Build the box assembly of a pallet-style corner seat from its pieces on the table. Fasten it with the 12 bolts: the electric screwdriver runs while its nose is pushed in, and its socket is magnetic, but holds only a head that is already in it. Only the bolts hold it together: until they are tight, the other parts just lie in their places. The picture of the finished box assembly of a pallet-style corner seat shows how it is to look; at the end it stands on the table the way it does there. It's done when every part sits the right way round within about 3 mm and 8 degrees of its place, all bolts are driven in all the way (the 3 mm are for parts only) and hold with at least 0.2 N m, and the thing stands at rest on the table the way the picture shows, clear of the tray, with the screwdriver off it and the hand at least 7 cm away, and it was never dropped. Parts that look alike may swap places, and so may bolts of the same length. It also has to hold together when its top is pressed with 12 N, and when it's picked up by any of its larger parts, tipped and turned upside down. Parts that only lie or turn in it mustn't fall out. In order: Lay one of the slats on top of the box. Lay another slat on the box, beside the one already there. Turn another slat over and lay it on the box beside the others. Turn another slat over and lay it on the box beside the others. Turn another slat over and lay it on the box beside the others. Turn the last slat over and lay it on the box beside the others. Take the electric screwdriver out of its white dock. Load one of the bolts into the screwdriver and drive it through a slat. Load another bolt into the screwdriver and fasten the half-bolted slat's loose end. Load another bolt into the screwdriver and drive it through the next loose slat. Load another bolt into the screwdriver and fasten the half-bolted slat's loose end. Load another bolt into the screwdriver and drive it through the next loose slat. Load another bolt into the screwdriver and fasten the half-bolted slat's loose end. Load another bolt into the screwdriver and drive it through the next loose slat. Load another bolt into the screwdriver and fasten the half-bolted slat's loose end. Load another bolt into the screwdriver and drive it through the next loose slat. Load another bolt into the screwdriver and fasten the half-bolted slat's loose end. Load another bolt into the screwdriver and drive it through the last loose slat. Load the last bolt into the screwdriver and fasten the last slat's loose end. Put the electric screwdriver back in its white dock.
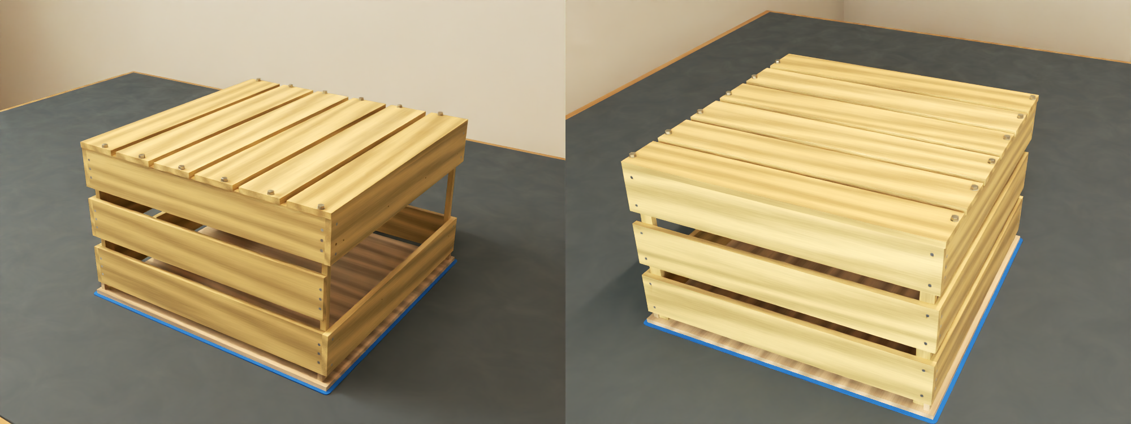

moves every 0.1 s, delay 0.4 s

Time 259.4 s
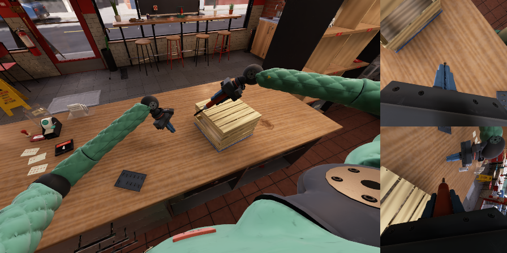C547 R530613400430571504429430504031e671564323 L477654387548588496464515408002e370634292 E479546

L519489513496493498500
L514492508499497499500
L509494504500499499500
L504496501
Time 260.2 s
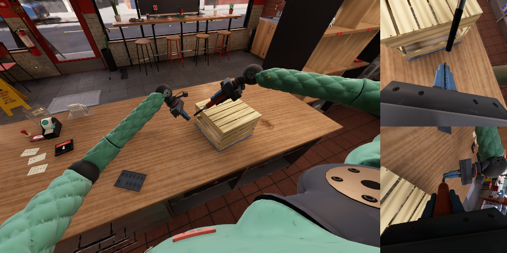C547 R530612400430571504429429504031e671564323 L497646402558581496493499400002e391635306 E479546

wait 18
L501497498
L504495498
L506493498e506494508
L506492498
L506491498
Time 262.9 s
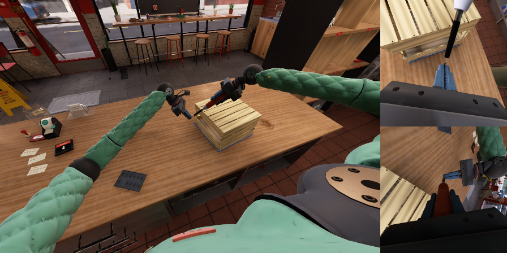C547 R530612400430571504429429504031e671564323 L500643402558581496493500400002e392633308 E479546

L502495498
L503495498
L503494498
L504493498
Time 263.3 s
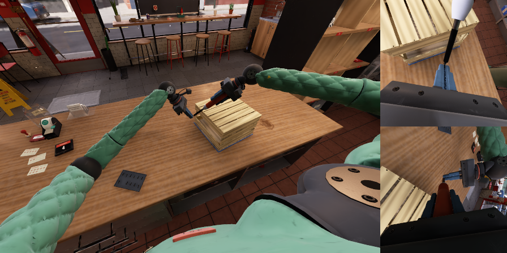C547 R530612400430571504429429504031e671564323 L502641402558581496493500400002e393632309 E479546

R498499498 L505492498
hold
L503494497
L502495498
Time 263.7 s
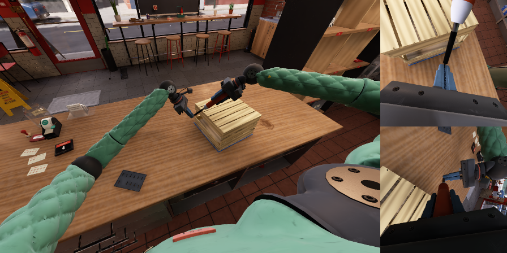C547 R530612400430571504429429504031e671564323 L503640402557582496493499400002e394632309 E479546

L501495499
L501495500
L502495500
L503496500
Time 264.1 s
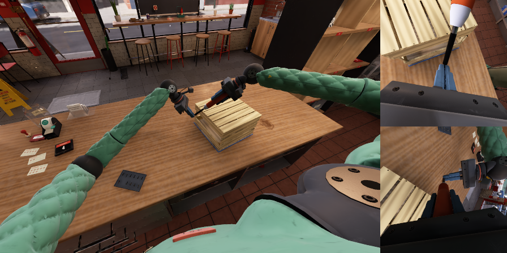C547 R530612400430571504429429504031e671563322 L504639401557582496493499400001e394631310 E479546

L503497499
L502497498
L502497497
L500497498
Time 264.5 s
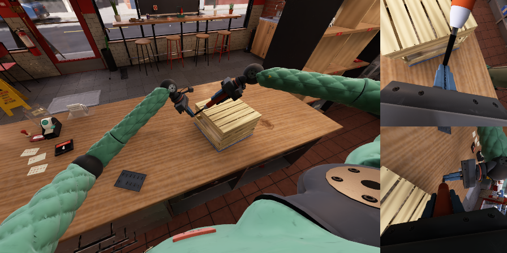C547 R530612400430571504429429504031e671563322 L504639402557582496493499400002e395631310 E479546

L498498498
L498499499
L498499499
L499499499
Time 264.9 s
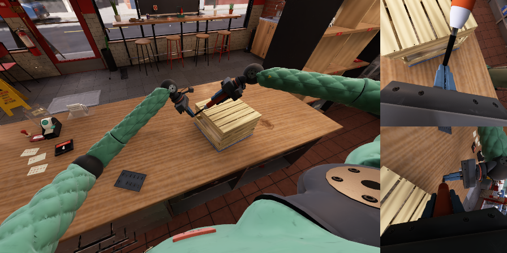C547 R530612400430571504429430504031e671563322 L504639402557582496493499400001e395631310 E479546

hold
hold
hold
hold
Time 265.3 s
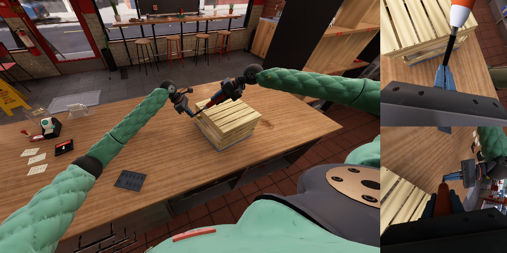C547 R530612400430571504429430504031e671564323 L503640402558582496493499400001e394632310 E479546

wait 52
L499499498500500500515
hold
hold
L500498499
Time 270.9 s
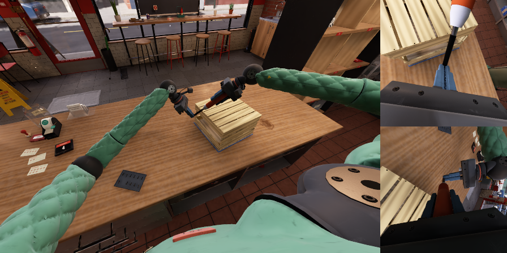C547 R530612400430571504429430504031e671564323 L503640402558581496493500400002e394632310 E479546

hold
R501496498 L498499499
R503495499 L496501498
R506492502 L493503496
R509490506 L489505492501501500500
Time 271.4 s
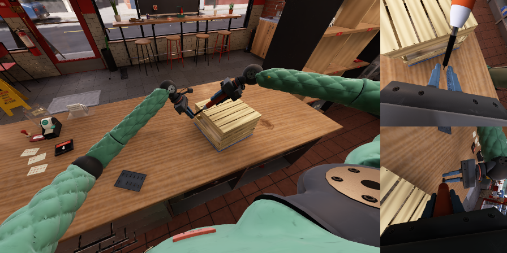C547 R530612400430571504429429504031e671564323 L503640402558581496493499400017e394632310 E479546

R513489514500500497500 L482508487503503501500
R516489522500500494500 L476511481505506502500
R519490531499500492500 L469514476507511504500
R522491539499501489500 L465515471509515506500
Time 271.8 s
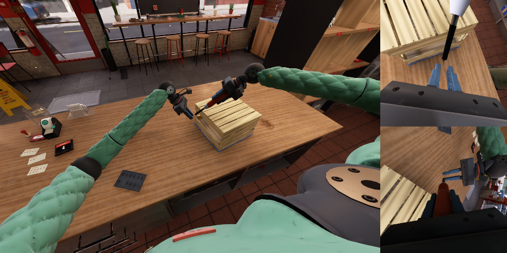C547 R532611401430571504429430504031e671563322 L501641401558581496493500400017e393632309 E479546

R524491545500501486500 L463516468511518507500e466497481
R525491547500500485500e476510534 L462517466511520507500
R526491547499500485500 L461516465511521507500
R525490547499501485500 L462515465511521507493
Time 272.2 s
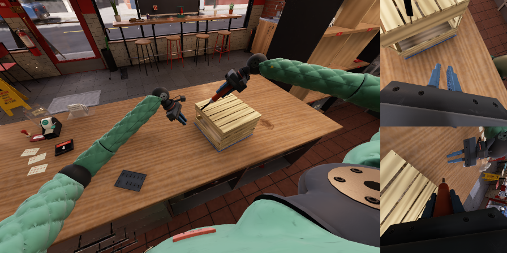C547 R540608412437577503423437504031e670564325 L491647393554584496481508402017e384635302 E479546

R525491546499501484500 L462516465510521508500
R526491546500501484500 L461517466509521508500
R526492547500500484500 L460517466508522508500e469488475
R526493547500500484500 L460518465508522508500
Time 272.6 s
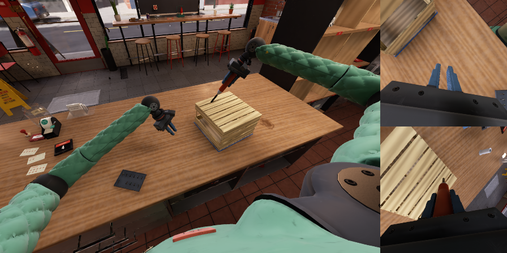C547 R551604433455589502411455505031e662566336 L475654378543590497452520414017e368633291 E479546

R524494545500501485500 L461517466507522508500
R523495543500501486500 L461517466507523508500
R520495537500500488500 L462515467506523508500
R517496532500500491500 L461516465505523508500
